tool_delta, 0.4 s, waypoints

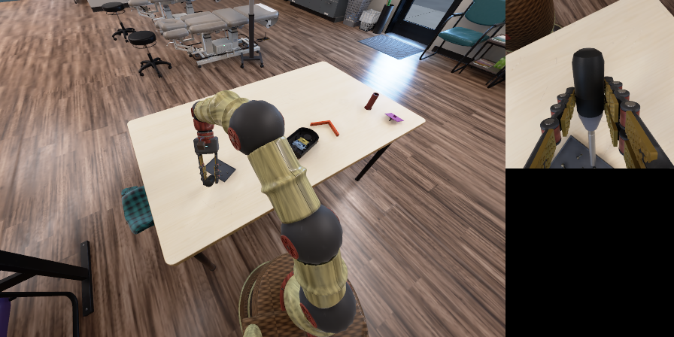R -179 672 433, 4 83 -56, -100 1 -6, 36. Base. Camera 793, 0 81 59, 100 0 0

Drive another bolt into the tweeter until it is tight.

R495503505500500499464 B500501500
